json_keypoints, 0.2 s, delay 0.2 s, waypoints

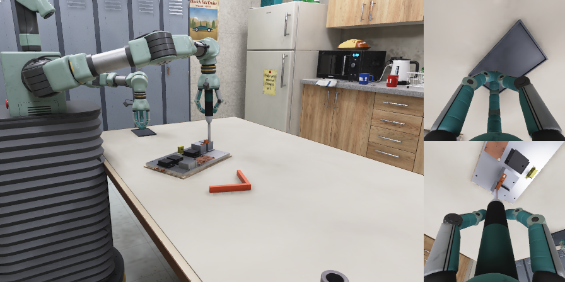R 628 -207 190, 7 4 -100, -41 91 1, 22, tips 0 -22 145, 21 16 145, -8 3 145. L 480 251 39, 0 0 -100, 31 95 0, 0, tips 0 6 146, 5 -1 146, -5 -3 147. Base. Camera -10 -1335 421, 48 83 -27, 87 -50 1
{"right": {"points": [619.8, -211.3, 309.9, 636.7, -225.6, 190.2, 619.8, -187.5, 190.5], "thumb": [0.0, -21.6, 145.0], "index": [21.3, 15.7, 145.4], "middle": [-7.9, 3.4, 145.0]}, "left": {"points": [479.5, 250.7, 159.4, 482.8, 260.1, 39.4, 476.7, 241.0, 39.4], "thumb": [0.0, 5.6, 145.9], "index": [4.7, -0.7, 146.2], "middle": [-5.4, -3.2, 147.1]}, "base": [0.0, 0.0, 0.000]}

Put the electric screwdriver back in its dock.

{"right": {"points": [622.2, -215.1, 299.9, 636.4, -226.1, 179.8, 621.1, -191.5, 180.8], "thumb": [0.0, 7.0, 128.3], "index": [-13.1, -7.7, 119.7], "middle": [24.7, -14.3, 112.9]}, "left": {"points": [482.6, 247.1, 168.0, 489.3, 269.9, 48.1, 474.7, 224.7, 48.0], "thumb": [0.0, -14.8, 132.7], "index": [-21.9, 12.7, 125.0], "middle": [22.2, 12.8, 125.0]}, "base": [0.0, 0.7, 0.000]}
